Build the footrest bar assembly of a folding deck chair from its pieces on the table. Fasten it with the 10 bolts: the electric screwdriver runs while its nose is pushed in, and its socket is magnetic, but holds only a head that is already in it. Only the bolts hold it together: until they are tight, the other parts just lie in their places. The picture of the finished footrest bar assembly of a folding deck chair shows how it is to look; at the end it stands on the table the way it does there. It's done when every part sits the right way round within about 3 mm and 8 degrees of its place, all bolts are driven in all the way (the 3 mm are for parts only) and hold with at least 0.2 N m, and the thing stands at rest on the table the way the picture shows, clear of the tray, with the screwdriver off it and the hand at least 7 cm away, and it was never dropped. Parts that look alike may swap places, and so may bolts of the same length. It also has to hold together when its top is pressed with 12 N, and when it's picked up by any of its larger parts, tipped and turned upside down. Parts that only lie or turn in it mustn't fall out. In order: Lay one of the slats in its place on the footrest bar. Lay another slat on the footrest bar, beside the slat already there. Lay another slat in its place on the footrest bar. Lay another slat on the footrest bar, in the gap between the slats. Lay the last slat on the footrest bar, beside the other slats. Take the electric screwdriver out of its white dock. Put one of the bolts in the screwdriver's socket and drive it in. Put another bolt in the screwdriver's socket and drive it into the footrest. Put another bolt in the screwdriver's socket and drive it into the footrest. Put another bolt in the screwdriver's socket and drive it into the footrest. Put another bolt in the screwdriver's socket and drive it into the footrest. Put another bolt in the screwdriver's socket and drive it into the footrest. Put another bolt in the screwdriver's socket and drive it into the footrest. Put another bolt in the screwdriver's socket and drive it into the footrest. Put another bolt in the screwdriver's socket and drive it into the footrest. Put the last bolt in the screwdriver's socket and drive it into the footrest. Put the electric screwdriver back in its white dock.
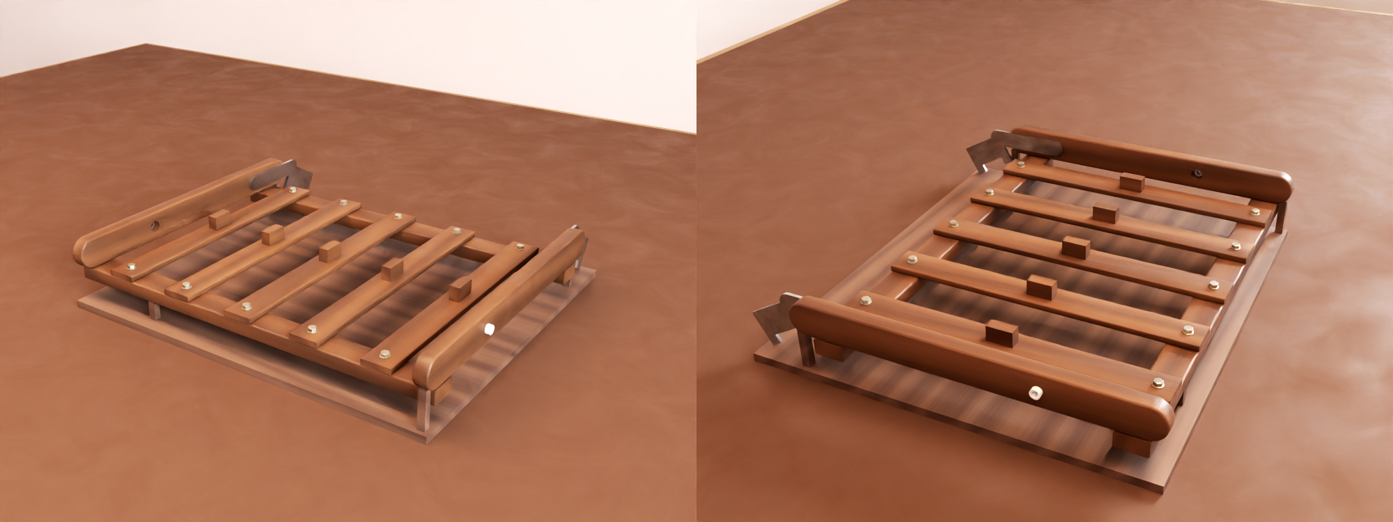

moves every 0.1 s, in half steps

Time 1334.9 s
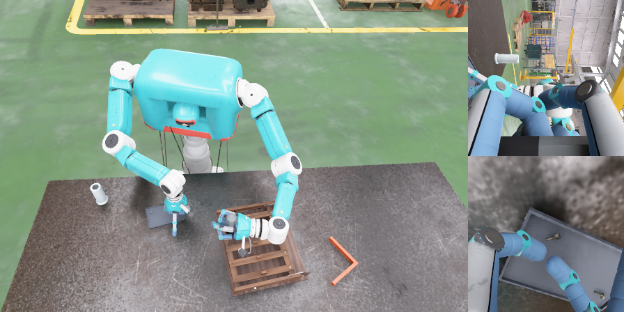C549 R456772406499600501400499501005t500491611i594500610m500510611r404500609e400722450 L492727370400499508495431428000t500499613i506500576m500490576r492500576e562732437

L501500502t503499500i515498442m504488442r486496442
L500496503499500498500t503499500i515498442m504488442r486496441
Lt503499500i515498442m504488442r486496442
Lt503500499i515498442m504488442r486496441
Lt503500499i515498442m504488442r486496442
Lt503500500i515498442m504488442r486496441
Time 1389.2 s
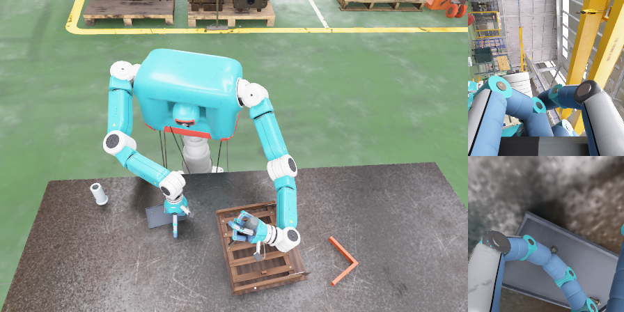C549 R456774405499600500400499497000t500496611i592500613m500505611r411500614e400722450 L506722369407464507520435426000t500499613i505500576m500490575r492500576e558736437

Lt503500499i515498440m504488442r487496442
Lt503500500i515498440m504488442r487496442
Lt503500500i515498440m504488442r486496442
Lt503499500i515498440m504488442r487496442
Lt503499500i515498440m504488442r487496442
Lt503499500i515498440m504488442r486496442
Lt503499500i515498440m504488442r487496442
Lt503499499i515498440m504488442r487496442
Lt503499499i515498440m504488442r486496442
Lt503500499i515498440m504488442r487496442
Lt503500500i515498440m504488442r487496442
Lt503500500i515498440m504488442r486496442
Lt503500500i515498440m504488442r487496442
Lt503499500i515498440m504488442r487496442
Lt503499500i515498440m504488442r486496442
Lt503499500i515498440m504488442r487496442
Lt503499500i515498440m504488442r487496442
Lt503499499i515498440m504488442r486496442
Lt503500499i515498440m504488442r487496442
Lt503500499i515498440m504488442r487496442
Lt503500500i515498440m504488442r486496442
Lt503499500i515498440m504488442r487496442
Lt503499500i515498440m504488442r487496442
Lt503499500i515498440m504488442r486496442
Lt503499500i515498440m504488442r487496442
Lt503499500i515498440m504488442r487496442
Lt503499499i515498440m504488442r486496442
Lt503500499i515498440m504488442r487496442
Lt503500499i515498440m504488442r487496442
Lt503500500i515498440m504488442r486496442
Lt503500500i515498440m504488442r487496442
Lt503499500i515498440m504488442r487496442
L496492501500500497500t503499500i515498440m504488442r486496442
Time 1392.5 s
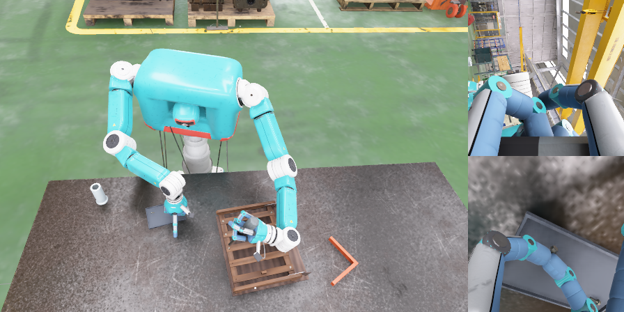C549 R456774405499600500400499497000t500496611i592500613m500505611r411500614e400722450 L506722369407464507520435426000t500500613i505500576m500490575r492500576e558736437

R500496503497500500500 L489486498504500495500t503499500i515498440m504488442r487496442
R498492504493496500500 L475478496511500492500t503499500i515498440m504488442r487496442
R497486507485492503500 L459472490522498487500t503499499i515498440m504488442r486496442
R495474513472484505500 L441470485533496481500t503499499i515498440m504488442r487496442
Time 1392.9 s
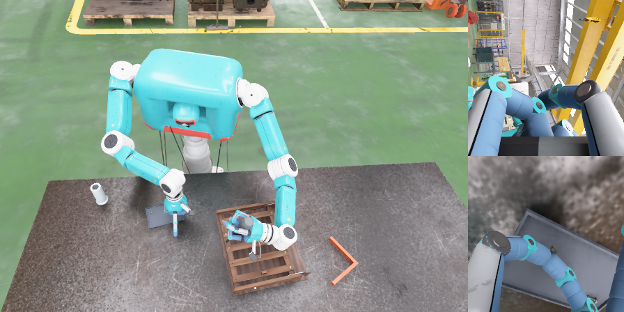C549 R456773405498600494400498495000t500496611i592500613m500505611r411500614e398722450 L501719367405468503517442421000t500499613i505500576m500490575r492500576e559735437

R494464519460476506500 L426470481541496479500t503499499i515498440m504488442r487496442
R493458522451472510500e447490498 L412478479547492480500t503500500i515498440m504488442r486496442
R495454521444470515500 L406490478551488482500t503500500i515498440m504488442r487496442e495478486
R497452519444470517500 L406506478550486484500t503500500i515498440m504488442r487496442
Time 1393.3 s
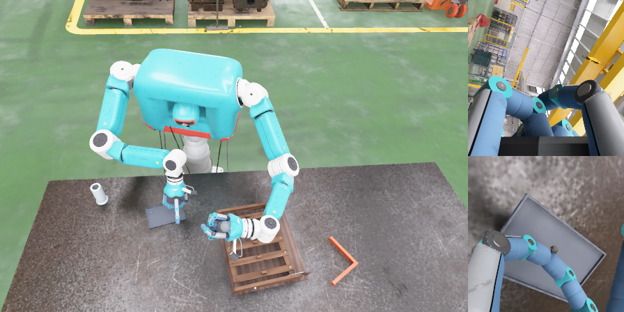C549 R454764408496591459404486477000t500496611i592500613m500505611r411500614e387721449 L482716361402482490515470406000t500499613i505500576m500490575r492500576e559731435

R496456512449472518500 L407516475550484487500t503500500i515498440m504488442r486496442
R499464498460480516500t500504497m500494495 L408526474548482491500t503500500i515498442m504488442r487496442
R502474482472486512500m500493495r501500501 L415528476544482493500t503499500i515498442m504488442r487496442
R506484467485492506500t500505496i499500501m500492494r502500502 L429530479538482495500t503499500i516498442m504488442r487496442
